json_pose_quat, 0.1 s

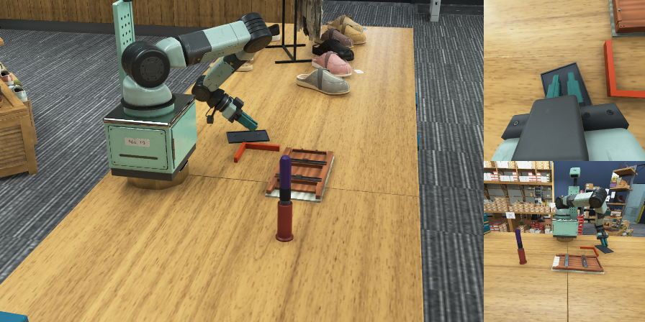R 230 366 47, 76 15 -64, 19 -98 0, 16. Camera 688 -1697 901, -21 88 -43, 97 23 -1
{"arm": {"position": [0.230, 0.366, 0.047], "rotation": [0.042, -0.901, -0.083, -0.425], "gripper": 0.016}}

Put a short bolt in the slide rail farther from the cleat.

{"arm": {"position": [0.223, 0.356, 0.049], "rotation": [-0.025, -0.903, 0.049, -0.426], "gripper": 0.010}}
